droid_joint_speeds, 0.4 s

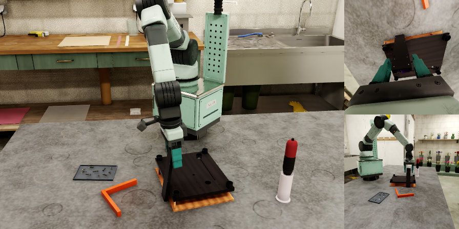R joints -16 50 25 94 -21 44 -97, 424 267 154, -9 4 -100, -57 -82 1, 58. Camera 1141 840 712, -71 -58 -40, -63 78 0

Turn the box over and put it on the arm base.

[0.54, 0.62, 0.46, -0.59, 0.47, 0.66, -0.70, 0.38]
